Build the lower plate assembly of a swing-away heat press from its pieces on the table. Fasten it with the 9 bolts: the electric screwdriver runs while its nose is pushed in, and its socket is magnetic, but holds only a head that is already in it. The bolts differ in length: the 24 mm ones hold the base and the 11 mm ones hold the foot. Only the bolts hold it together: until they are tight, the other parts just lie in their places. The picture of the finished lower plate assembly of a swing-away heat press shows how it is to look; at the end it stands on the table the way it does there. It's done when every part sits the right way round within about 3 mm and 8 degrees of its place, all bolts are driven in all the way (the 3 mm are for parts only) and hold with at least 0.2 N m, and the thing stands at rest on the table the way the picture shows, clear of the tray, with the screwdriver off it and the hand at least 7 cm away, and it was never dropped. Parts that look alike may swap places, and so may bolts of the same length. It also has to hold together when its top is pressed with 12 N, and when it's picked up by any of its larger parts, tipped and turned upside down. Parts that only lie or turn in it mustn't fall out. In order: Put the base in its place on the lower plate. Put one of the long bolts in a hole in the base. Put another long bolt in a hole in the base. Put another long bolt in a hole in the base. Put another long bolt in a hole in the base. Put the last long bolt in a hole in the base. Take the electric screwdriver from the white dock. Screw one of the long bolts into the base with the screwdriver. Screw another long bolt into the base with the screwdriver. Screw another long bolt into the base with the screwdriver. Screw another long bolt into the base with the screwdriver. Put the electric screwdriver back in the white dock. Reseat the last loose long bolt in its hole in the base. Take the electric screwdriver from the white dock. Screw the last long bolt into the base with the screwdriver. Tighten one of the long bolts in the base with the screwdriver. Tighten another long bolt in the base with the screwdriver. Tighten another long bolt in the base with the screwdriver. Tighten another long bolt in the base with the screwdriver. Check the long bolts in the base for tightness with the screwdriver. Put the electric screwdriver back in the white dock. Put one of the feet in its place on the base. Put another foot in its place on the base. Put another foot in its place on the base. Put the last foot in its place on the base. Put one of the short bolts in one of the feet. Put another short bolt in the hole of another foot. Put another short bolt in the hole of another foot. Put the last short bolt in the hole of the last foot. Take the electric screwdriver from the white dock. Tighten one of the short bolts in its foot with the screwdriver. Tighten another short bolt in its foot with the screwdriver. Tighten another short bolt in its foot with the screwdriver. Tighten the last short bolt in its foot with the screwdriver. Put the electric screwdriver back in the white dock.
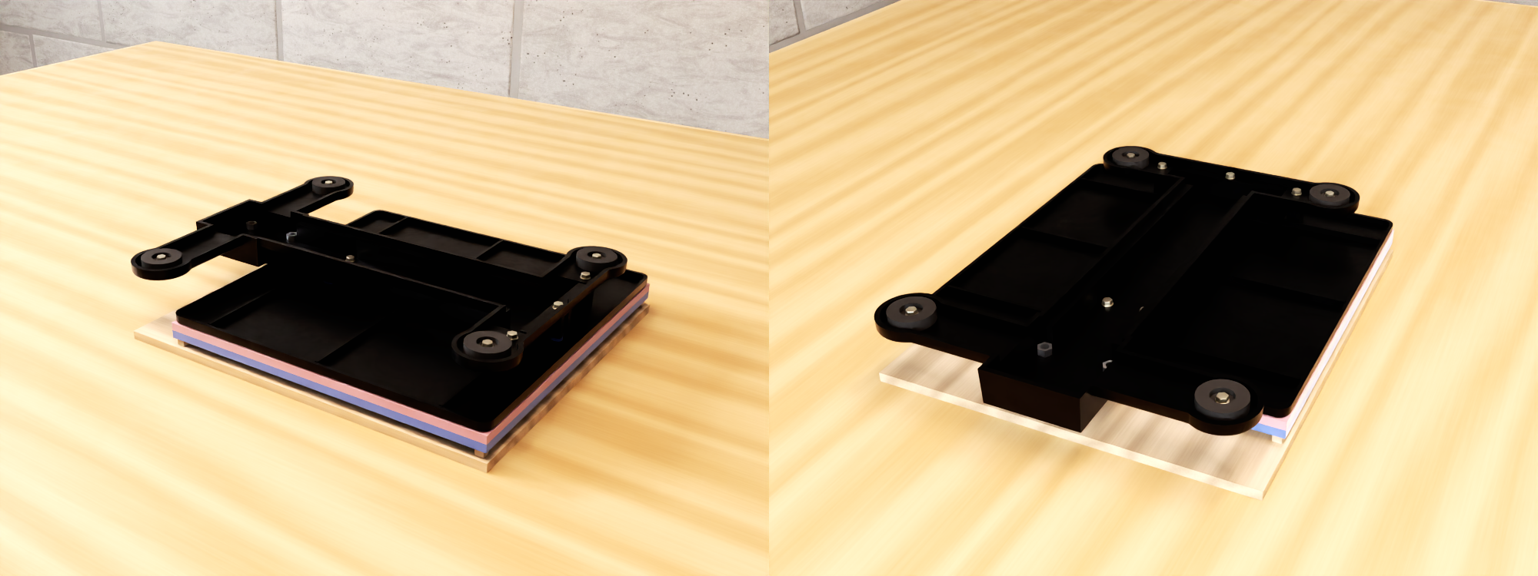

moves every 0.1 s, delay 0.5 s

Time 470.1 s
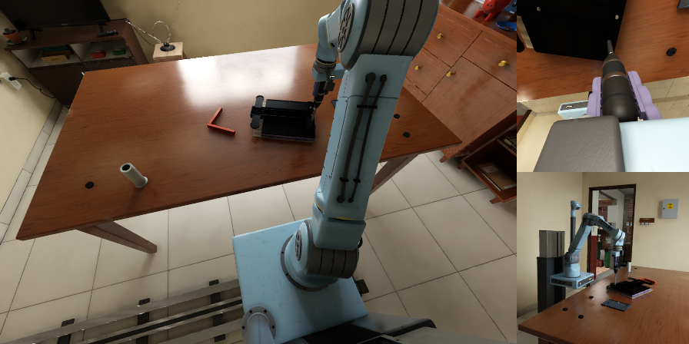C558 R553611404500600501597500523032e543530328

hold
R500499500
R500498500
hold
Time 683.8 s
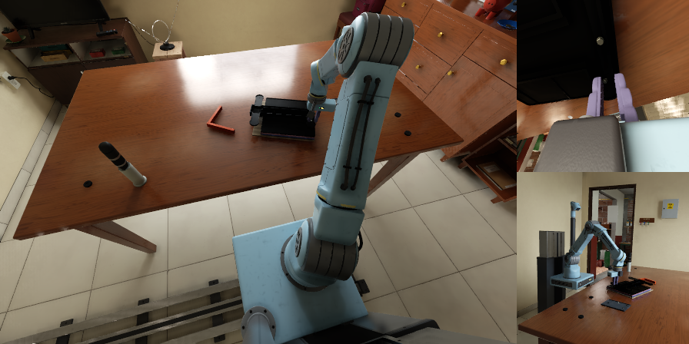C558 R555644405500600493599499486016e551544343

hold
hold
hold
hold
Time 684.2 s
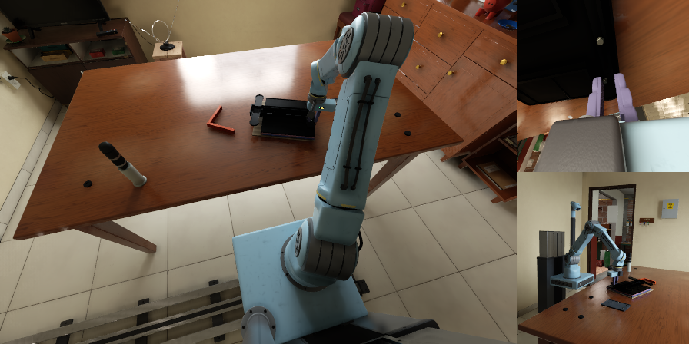C558 R555644405500600493599499486016e551544343

hold
hold
hold
hold
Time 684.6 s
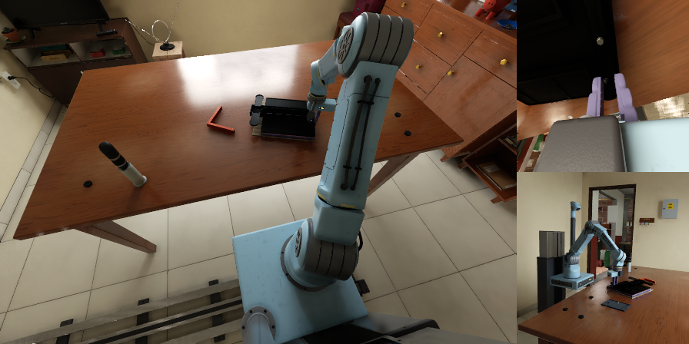C558 R555644405500600493599499486016e551544343

hold
hold
hold
hold
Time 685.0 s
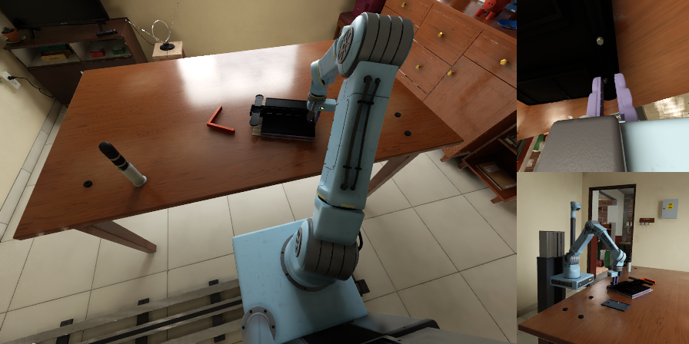C558 R555644405500600493599499486016e551544343

hold
hold
hold
hold
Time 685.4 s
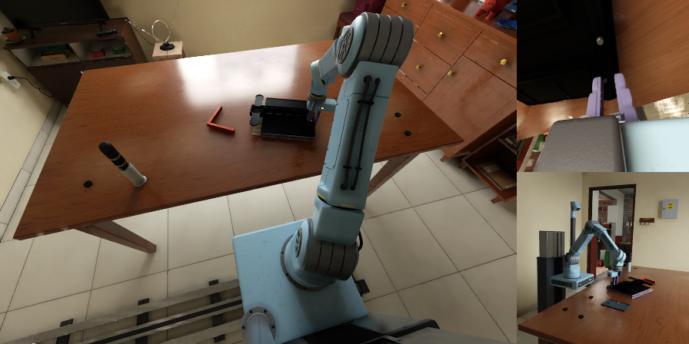C558 R555644405500600493599499486016e551544343

hold
hold
hold
hold
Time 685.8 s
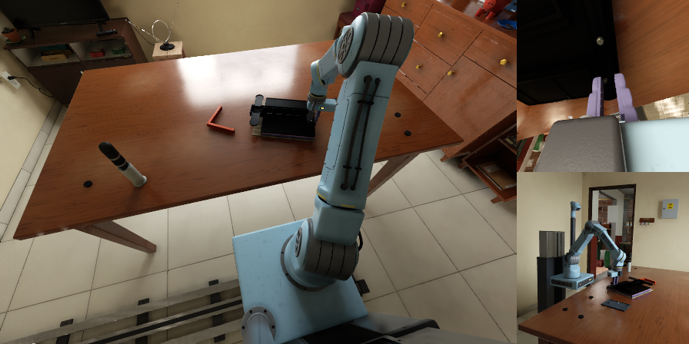C558 R555644405500600493599499486016e551544343

hold
hold
hold
hold
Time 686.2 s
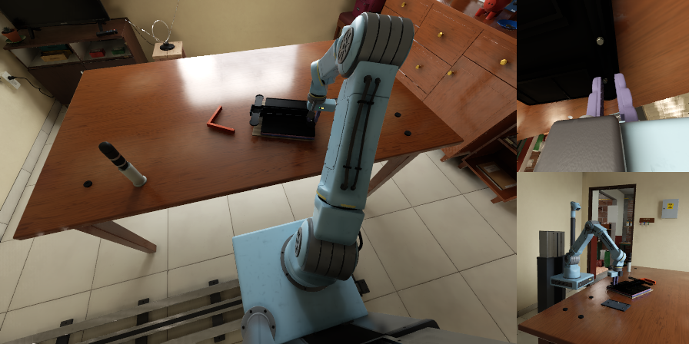C558 R555644405500600493599499486016e551544343

hold
hold
hold
hold
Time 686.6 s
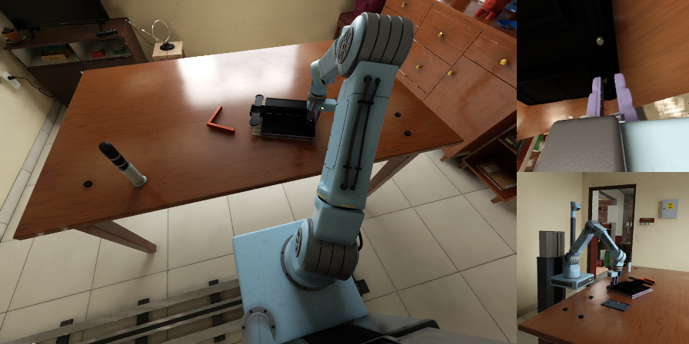C558 R555644405500600493599499486016e551544343

hold
R499500500
R499500500500500500495
R500500500500500500505
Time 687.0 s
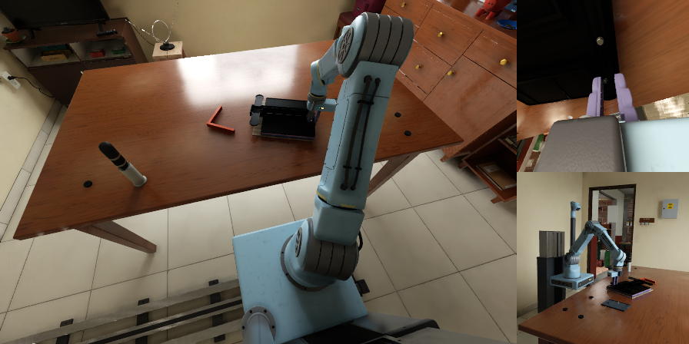C558 R555644405500600493599499486016e551544343

hold
hold
hold
hold
